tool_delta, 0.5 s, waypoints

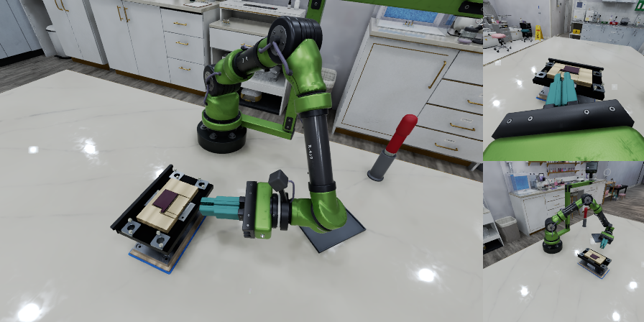R -43 372 280, -99 12 12, 8 -25 96, 5. Camera 500, 4 67 74, 100 -6 0

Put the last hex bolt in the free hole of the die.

R507496540487517526495
